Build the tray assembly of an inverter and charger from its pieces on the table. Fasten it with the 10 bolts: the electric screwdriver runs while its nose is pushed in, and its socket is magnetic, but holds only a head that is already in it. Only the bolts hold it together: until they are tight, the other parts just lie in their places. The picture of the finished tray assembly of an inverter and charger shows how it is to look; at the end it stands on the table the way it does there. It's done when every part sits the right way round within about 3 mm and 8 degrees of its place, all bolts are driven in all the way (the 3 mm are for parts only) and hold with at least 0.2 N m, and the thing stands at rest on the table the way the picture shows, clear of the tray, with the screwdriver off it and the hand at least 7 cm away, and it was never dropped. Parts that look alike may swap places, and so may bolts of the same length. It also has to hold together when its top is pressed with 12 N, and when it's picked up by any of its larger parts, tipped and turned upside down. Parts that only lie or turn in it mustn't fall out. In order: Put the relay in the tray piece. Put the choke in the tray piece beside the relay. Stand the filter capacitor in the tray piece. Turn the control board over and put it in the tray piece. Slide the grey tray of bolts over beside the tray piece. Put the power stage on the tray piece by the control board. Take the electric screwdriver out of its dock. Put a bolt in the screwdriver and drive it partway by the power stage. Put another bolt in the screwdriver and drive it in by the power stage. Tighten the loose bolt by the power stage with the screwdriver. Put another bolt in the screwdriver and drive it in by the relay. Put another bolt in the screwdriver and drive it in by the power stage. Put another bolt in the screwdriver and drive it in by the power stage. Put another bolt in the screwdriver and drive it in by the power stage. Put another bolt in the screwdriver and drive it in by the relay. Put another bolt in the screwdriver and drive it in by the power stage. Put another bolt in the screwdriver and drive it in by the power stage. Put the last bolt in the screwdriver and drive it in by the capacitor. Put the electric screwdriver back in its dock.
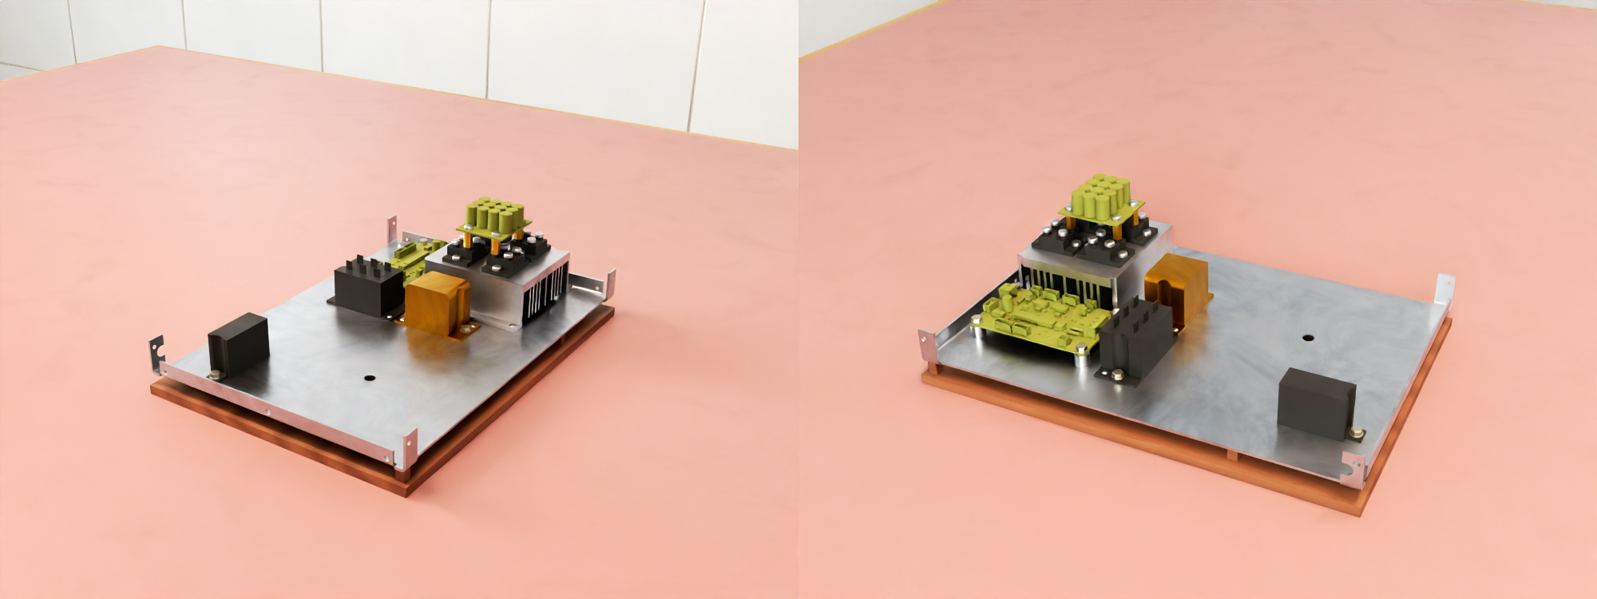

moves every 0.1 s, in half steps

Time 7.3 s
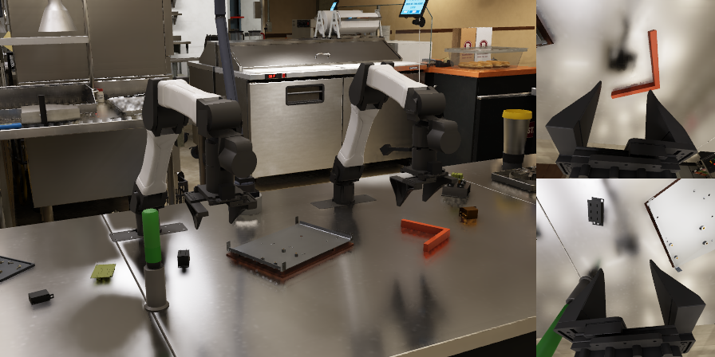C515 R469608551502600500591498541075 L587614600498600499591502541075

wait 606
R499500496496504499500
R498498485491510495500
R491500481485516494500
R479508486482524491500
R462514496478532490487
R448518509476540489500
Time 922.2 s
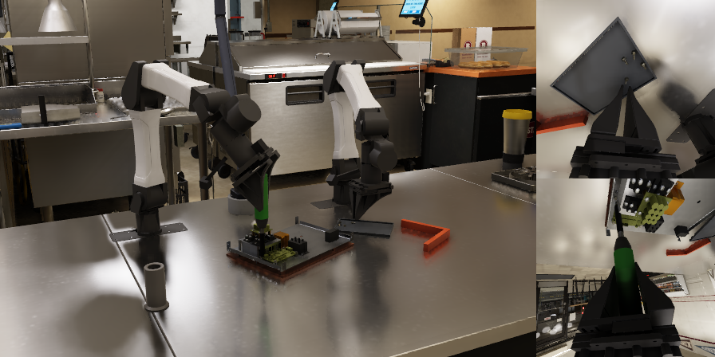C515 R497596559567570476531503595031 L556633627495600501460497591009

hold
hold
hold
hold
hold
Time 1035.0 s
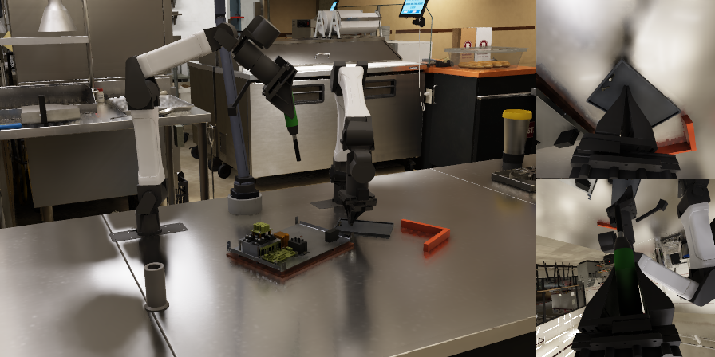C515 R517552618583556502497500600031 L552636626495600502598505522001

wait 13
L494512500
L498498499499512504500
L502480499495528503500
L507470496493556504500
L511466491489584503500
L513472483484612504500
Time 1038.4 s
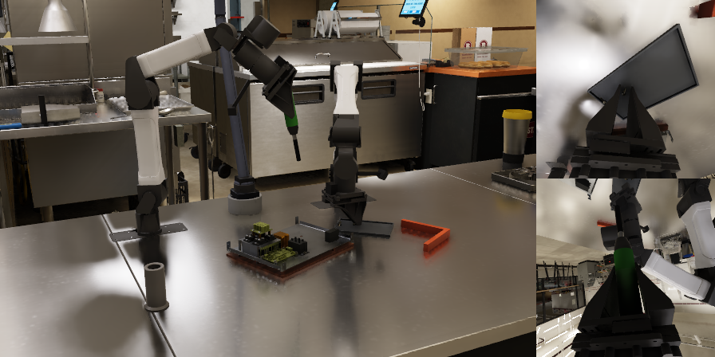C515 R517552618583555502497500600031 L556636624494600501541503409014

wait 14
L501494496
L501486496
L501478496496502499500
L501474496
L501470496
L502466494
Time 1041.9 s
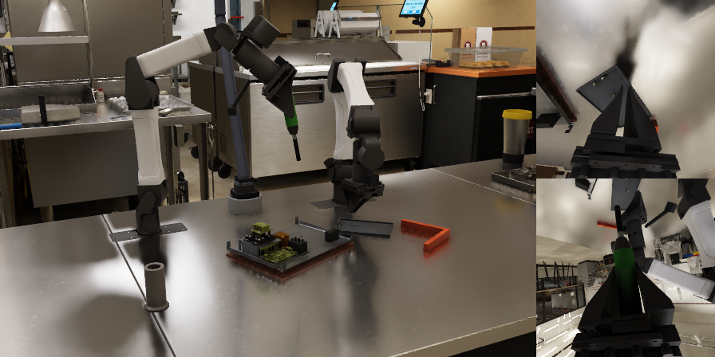C515 R516552618583555502497500600031 L554630632495600500582504557009

L498498485512330495500
L506500479512332495500
L517500476510334494500
L526502472508342494500
L536506466502356494500
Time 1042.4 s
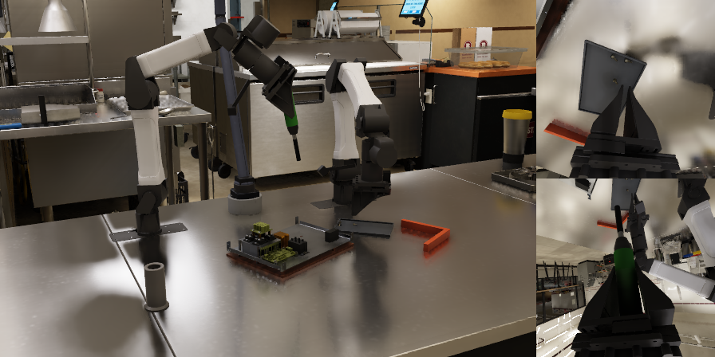C515 R516552618583555502497500600031 L555630627495600500506500600009

L536514468502378494500
L530524481505406495500
L520530489507436496500
L508526492
L501524496505478497500
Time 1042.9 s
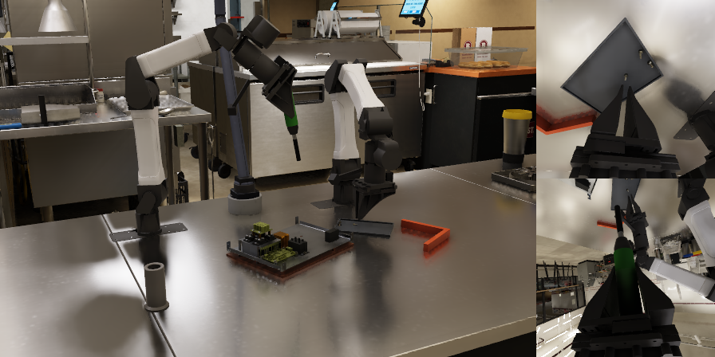C515 R516552618583555502497500600031 L558632624495600501462497593009

hold
hold
hold
hold
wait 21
L502516501
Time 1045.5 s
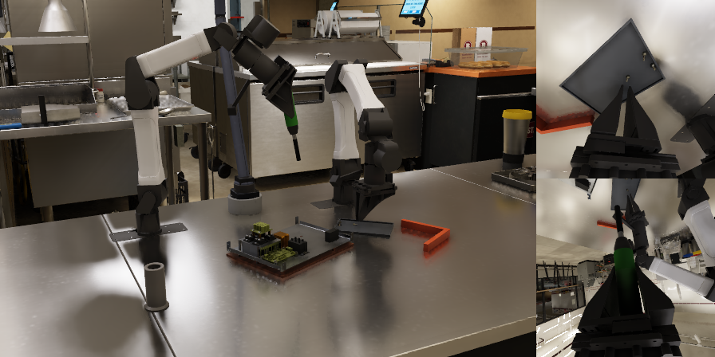C515 R516552618583555503497500600031 L558632624495600501459497591009

L501520498
L499524498501498496500
L494526498
L493526502503498497500
L495524503
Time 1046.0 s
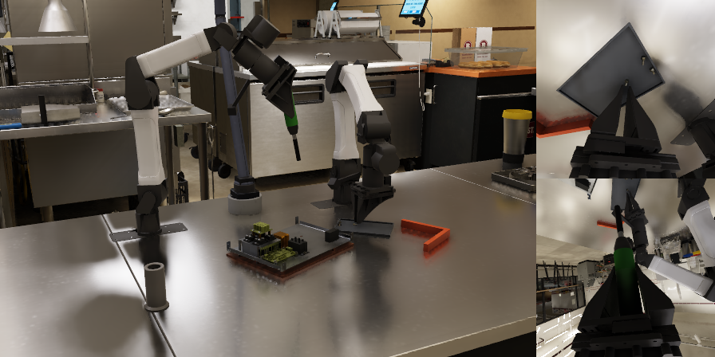C515 R516552618583555503497500600031 L556634624495600501460497592009

L500522500
L503520497
L505518495
L505516495
L507514496
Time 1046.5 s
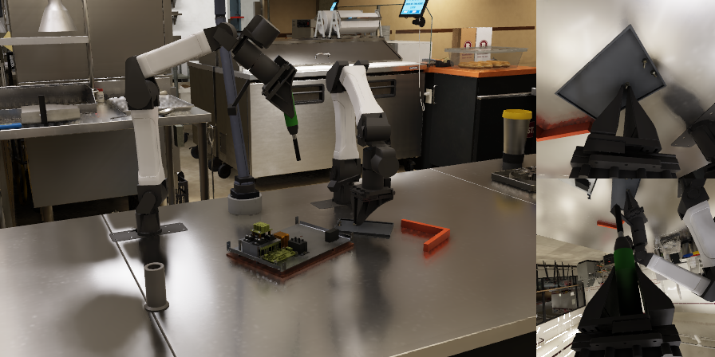C515 R516552618583555503497500600031 L556636623495600502459496591008

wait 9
L507514496
L507516498
L504518501501498498491
L504520501
hold
hold
hold
hold
hold
hold
hold
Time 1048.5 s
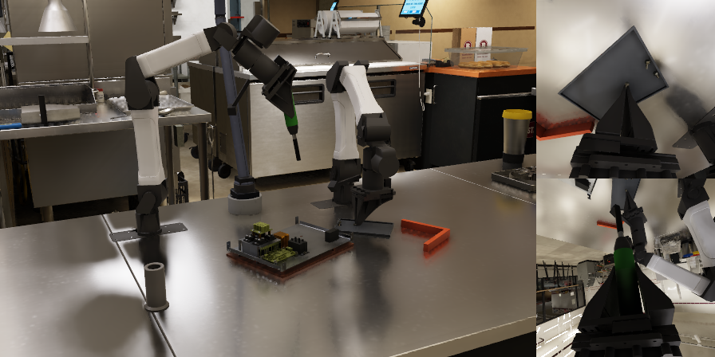C515 R516552618583555503497500600031 L557636623495600501459498591001

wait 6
L502518509
R510462503500500484500 L503506505502498499500
R533474501501506482500 L504486501499498498500
R549486509503508482500 L502476499
R562498523 L502472501
R567516535504508485500 L502466499
R568532541505504489500 L503462497
R558532537503504490500 L493460496497504503500
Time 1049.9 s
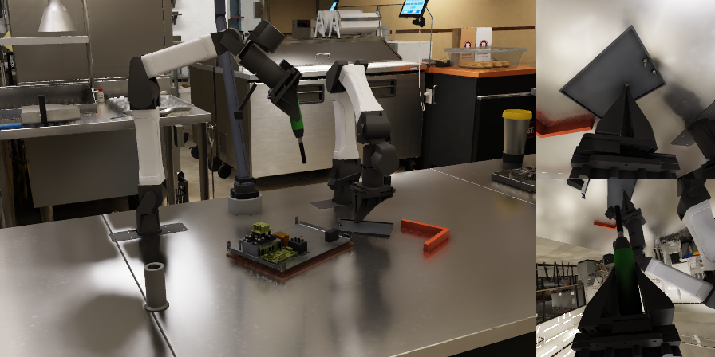C515 R521556623583555502497500600031 L556633623495600501459497591001

R548522528503504490500 L480456499495512511500
R538500519 L461456508497520526500
R530482510503506482500 L438458516501530542500
R526474505 L415454529500540560500
R524472502 L398446539498548576500
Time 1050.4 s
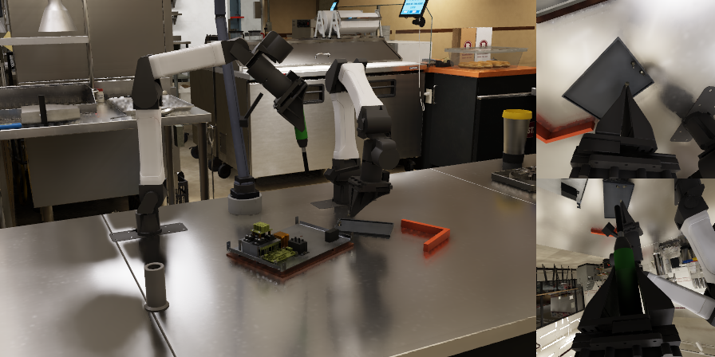C515 R524562626582558503497499600031 L551629624484599502468493595001

L389440542496550590500
L387428542493548602500
L390416530487542610500
R520468503 L400404516481532615500
L416396498474516617500
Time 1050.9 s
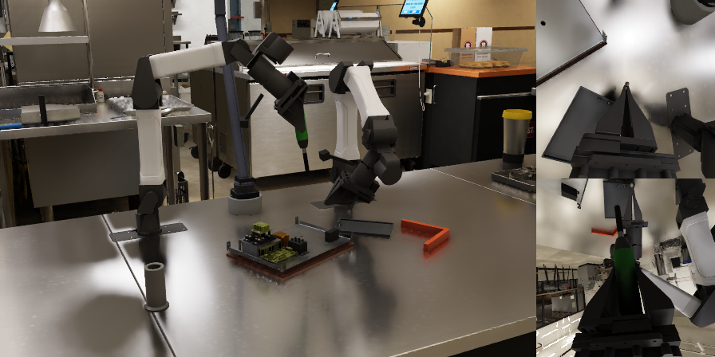C515 R524563626582558502498499600031 L534621631439578512499484599001

L435390478468502618500
L458394455466482611500
L478404438470466604500
L494426430478454587500
L504452431491450572500
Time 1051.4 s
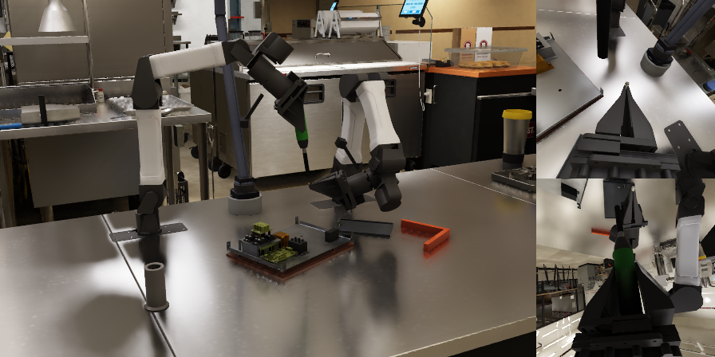C515 R524563626582558502498499600031 L526608627405531503501496600001

L506468441498456553500
L501476459503466536500
L497474474
L494468484499486512500
L494472490
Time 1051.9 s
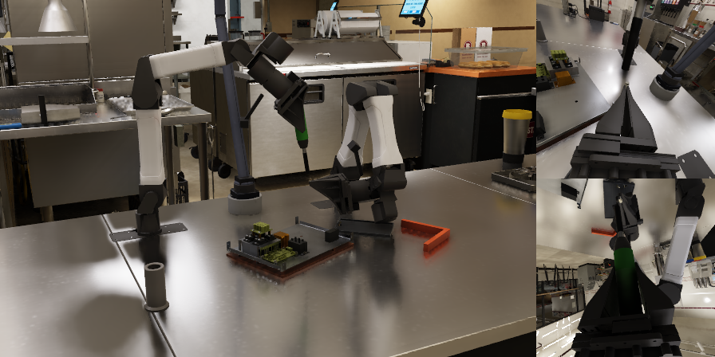C515 R524563626582558502498499600031 L526604621401510486485495599001

hold
L499482496497496503500
L501490496494498500500
L501494496
hold
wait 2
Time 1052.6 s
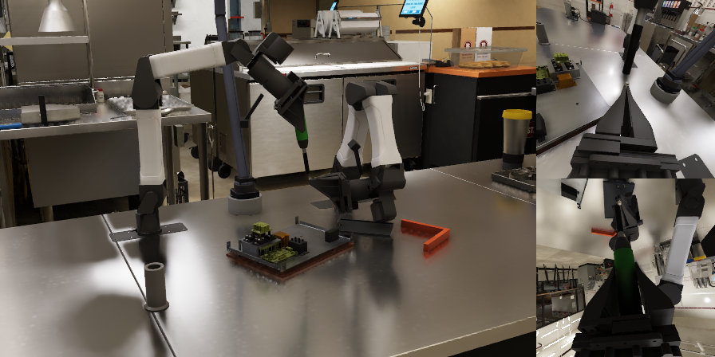C515 R524563626582558502498499600031 L526603620402509485485495599001

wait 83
R520466503
R521468506501504480500
R521470508
R520474510
R518472509
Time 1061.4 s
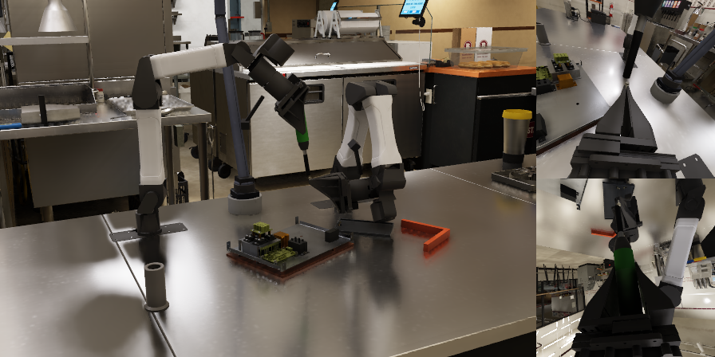C515 R524564627581558502498499600031 L526603620402509485484495599001

R516466509
R517460507503504480500
hold
R516460502
R518462503
R518462501
R520464501
R521466499
R523468500
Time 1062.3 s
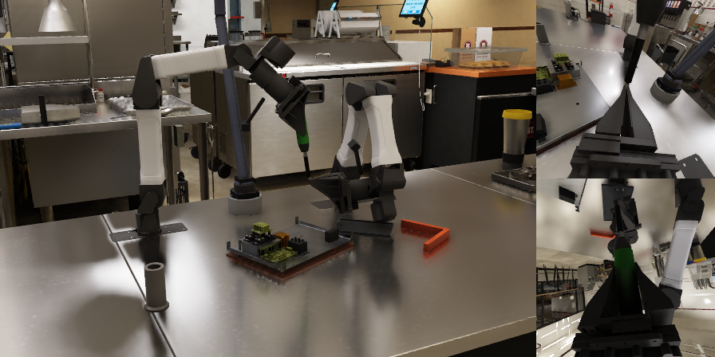C515 R525565628581558502498499600031 L526603620402509485485495599001

R523470500
R521472498
R521472498
hold
hold
hold
hold
hold
hold
hold
hold
hold
hold
hold
hold
R521472499
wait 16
R519476499502502484500 L501494496
R508496502504500499500 L502486492496496501500
R497520503506498516500 L503478490
R499524502506498522500 L503476488497494503500
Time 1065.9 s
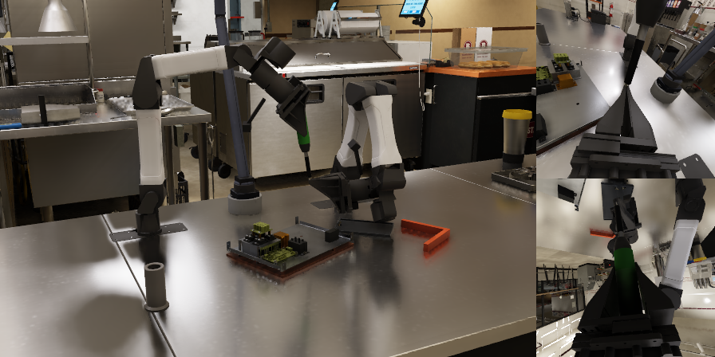C515 R525566628581558503498498600031 L526603620402509485484495599001

R506520500508498525500
R511518499506498522500
R509516496
R498526499504498518500 L504470485497492503500
R485540500501498521500 L505464481498490506500
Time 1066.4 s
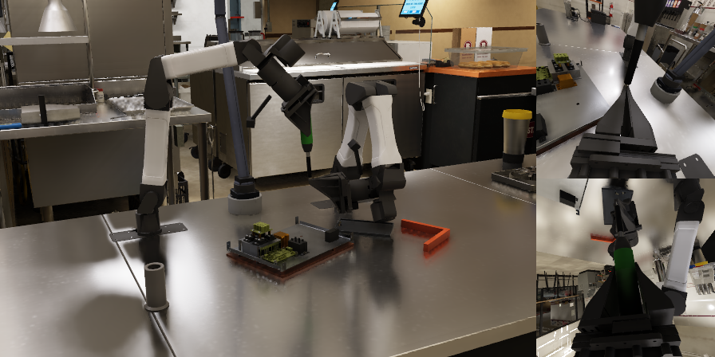C515 R527566627577563504497496600031 L526603620402509485484495599001

R479568501498498529500 L507456475500486506500
R475594501498498539500 L506450471502484509500
R473602501497498543500 L506450469
R475598499497498541500 L506456471
R490562499497500526500 L506472477506488508500
